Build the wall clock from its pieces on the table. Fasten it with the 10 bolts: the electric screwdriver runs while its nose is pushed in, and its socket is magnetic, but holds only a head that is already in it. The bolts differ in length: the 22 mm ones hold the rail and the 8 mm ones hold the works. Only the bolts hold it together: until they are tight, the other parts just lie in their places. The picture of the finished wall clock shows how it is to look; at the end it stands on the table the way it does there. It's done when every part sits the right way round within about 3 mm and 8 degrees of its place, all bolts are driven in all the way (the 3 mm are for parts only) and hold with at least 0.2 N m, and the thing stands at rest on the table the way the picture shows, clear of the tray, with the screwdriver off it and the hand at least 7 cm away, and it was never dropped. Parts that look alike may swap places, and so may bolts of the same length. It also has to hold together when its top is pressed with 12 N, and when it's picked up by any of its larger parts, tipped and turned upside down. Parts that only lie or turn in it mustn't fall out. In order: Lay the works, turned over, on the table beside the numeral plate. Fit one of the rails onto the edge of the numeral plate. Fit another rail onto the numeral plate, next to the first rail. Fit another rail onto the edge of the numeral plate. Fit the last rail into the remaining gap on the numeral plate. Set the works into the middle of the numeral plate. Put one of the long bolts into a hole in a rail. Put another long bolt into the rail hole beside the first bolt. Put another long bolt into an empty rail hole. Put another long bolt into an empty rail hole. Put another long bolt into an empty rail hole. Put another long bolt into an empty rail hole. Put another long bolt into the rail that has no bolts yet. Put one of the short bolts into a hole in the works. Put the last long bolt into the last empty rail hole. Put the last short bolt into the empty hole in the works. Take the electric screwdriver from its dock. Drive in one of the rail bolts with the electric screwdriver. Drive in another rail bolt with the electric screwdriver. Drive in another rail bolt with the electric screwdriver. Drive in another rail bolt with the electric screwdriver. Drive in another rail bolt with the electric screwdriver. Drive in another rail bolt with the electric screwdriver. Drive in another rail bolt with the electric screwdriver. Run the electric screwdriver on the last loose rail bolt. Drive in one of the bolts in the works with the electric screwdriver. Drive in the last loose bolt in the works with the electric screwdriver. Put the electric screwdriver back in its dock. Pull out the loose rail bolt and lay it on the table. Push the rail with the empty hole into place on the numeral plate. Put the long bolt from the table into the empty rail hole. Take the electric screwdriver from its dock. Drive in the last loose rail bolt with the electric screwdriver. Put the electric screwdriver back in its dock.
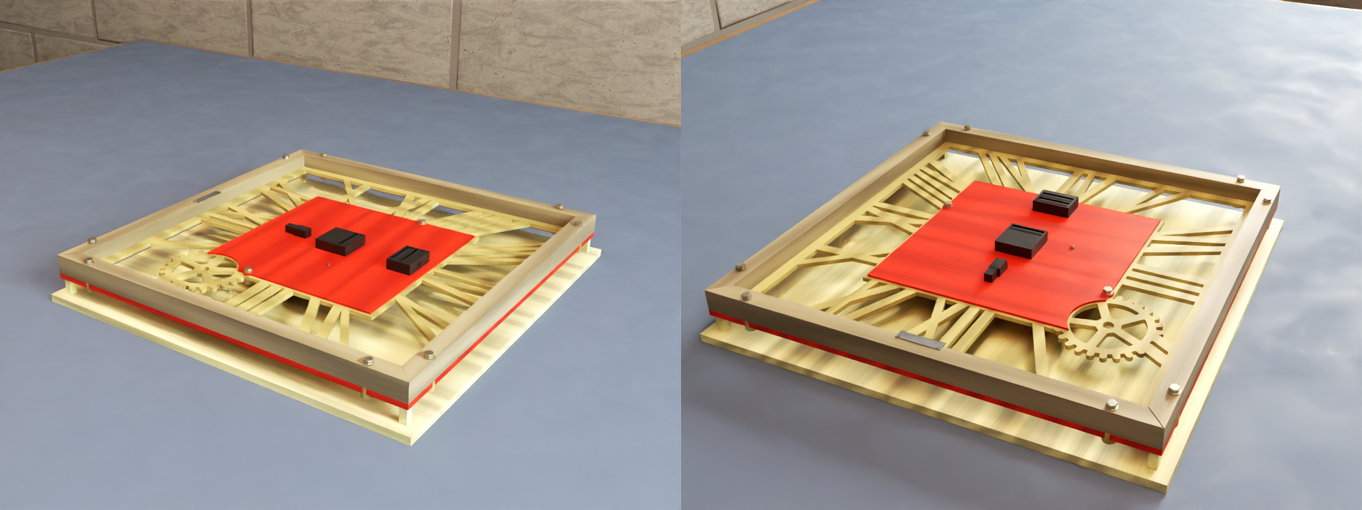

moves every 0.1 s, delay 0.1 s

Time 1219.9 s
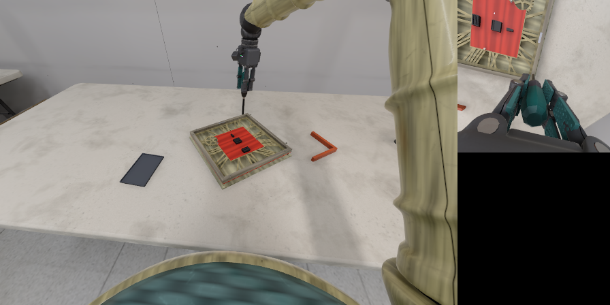C544 R519574434495600497456500590027e556486325 E506544

hold
hold
hold
hold
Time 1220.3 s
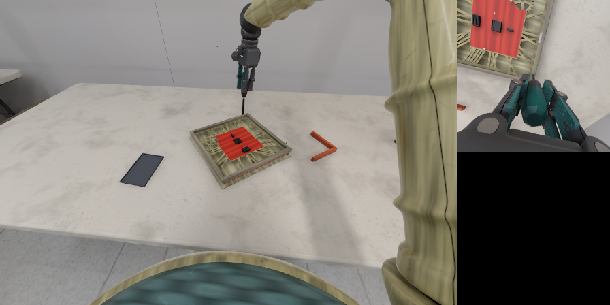C544 R519574434495600497456500590027e556486325 E506544

R499505500
hold
hold
hold
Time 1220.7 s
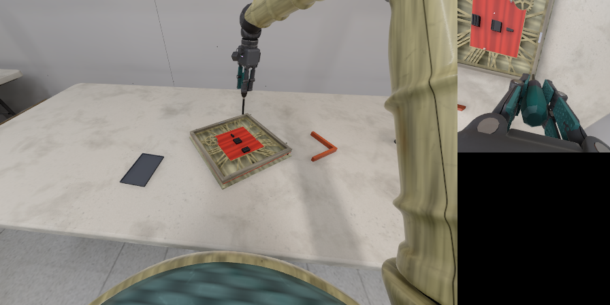C544 R519574434495600497456500590027e556486325 E506544

hold
hold
hold
R499505500
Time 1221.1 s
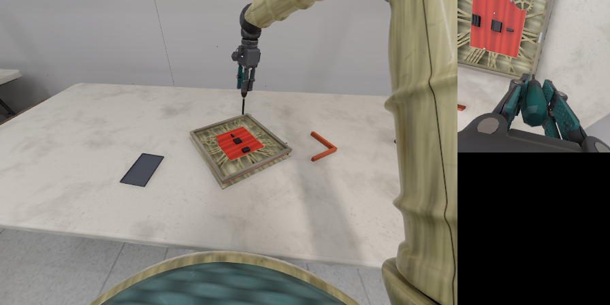C544 R519574434495600497456500590027e556486325 E506544

hold
hold
hold
hold
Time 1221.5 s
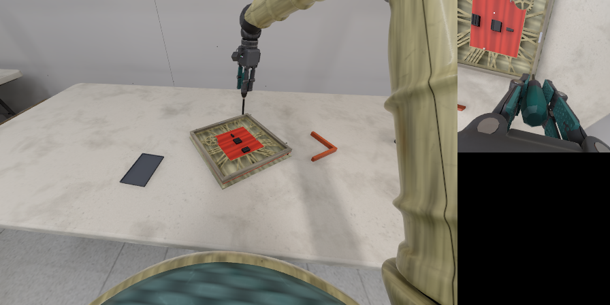C544 R519574434495600497456500590027e556486325 E506544

hold
hold
hold
R499505500
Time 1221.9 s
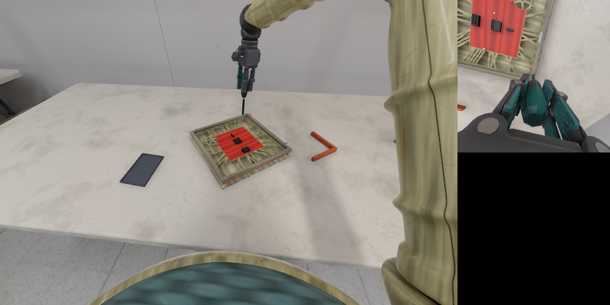C544 R519575434495600497456500590027e556486325 E506544

hold
hold
hold
hold
